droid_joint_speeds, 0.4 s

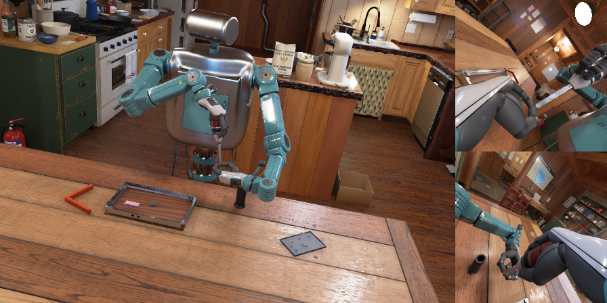R joints 74 7 -62 113 46 -84 41, 421 111 319, 8 17 -98, 65 74 19, 25, tips 15 24 124, 23 65 125, 6 64 125. L joints 43 22 -27 52 121 -103 0, 424 131 195, -82 -57 9, -55 82 14, 0, tips 18 -39 106, 19 -51 108, 7 -45 63. Torso joints 319. Base. Camera 1771 295 911, -89 -9 -44, -16 98 12

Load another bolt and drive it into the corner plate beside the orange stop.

[0.00, 0.01, 0.00, 0.00, 0.00, 0.01, -0.01, 0.89, 0.000, 0.000, 0.000, 0.000, 0.000, 0.000, 0.000, 0.000, 0.000, -0.19, 0.09, 0.11, 0.32, 0.02, 0.26, 0.08, 1.00, 0.000, 0.000, 0.000, 0.000, 0.000, 0.000, 0.000, 0.000, 0.000, 0.000, 0.000, 0.000, 0.000]
